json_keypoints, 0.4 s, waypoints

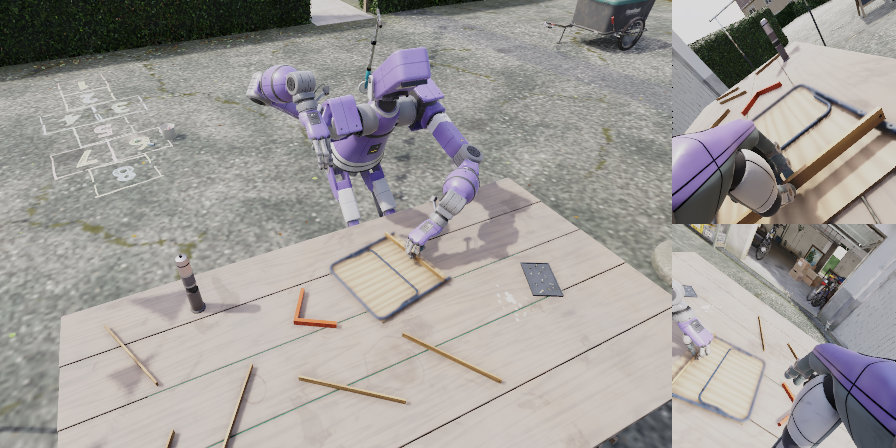R 369 -383 381, 0 0 -100, 100 0 0, 96, tips 15 -12 123, 21 106 124, 4 106 125, -13 107 122. L 581 -134 36, 1 -10 -99, -11 99 -10, 1, tips 17 -43 122, 24 -59 125, 6 -57 125, -11 -44 55. Base. Camera 1430 -815 1063, -70 31 -64, 42 91 -1
{"right": {"points": [369.0, -383.1, 500.9, 311.2, -383.3, 380.8, 427.2, -383.2, 381.0], "thumb": [14.9, -11.9, 123.1], "index": [21.1, 105.6, 124.2], "middle": [3.9, 106.2, 125.3], "ring": [-12.6, 106.7, 121.6]}, "left": {"points": [578.8, -122.3, 155.0, 579.4, -124.1, 34.6, 581.6, -144.3, 36.7], "thumb": [16.9, -42.8, 122.2], "index": [23.8, -59.1, 125.1], "middle": [6.4, -57.5, 124.8], "ring": [-10.7, -43.5, 55.3]}, "base": [0.0, 0.0, 0.000]}

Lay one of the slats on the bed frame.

{"left": {"points": [579.1, -121.9, 154.9, 579.4, -121.0, 34.2, 582.1, -146.7, 36.8], "thumb": [17.0, -39.3, 122.5], "index": [23.6, -60.8, 124.9], "middle": [6.7, -59.3, 124.8], "ring": [-10.7, -43.5, 55.2]}}
